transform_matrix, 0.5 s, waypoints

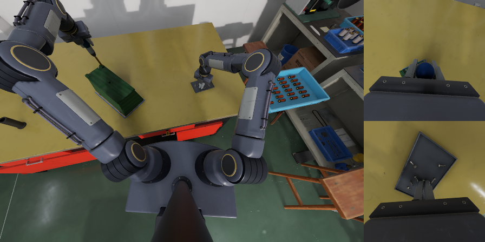R 596 -105 775, 0 0 -100, -52 -85 0, 5. L 625 531 1041, 43 21 -88, 42 -91 -1, 35. Base. Camera 31 4 1469, 39 2 -92, 5 -100 0
right matrix: 0.852 -0.523 0.002 0.596 -0.523 -0.852 -0.003 -0.105 0.003 0.002 -1.000 0.775; gripper: 0.005
left matrix: 0.796 0.421 0.434 0.625 0.366 -0.907 0.208 0.531 0.482 -0.007 -0.876 1.041; gripper: 0.035
base: 0.000 0.000 0.000

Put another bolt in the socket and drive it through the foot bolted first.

right matrix: 0.846 -0.533 0.003 0.596 -0.533 -0.846 -0.002 -0.105 0.003 0.000 -1.000 0.775; gripper: 0.007
left matrix: 0.798 0.421 0.432 0.626 0.366 -0.907 0.208 0.530 0.479 -0.008 -0.878 1.035; gripper: 0.000
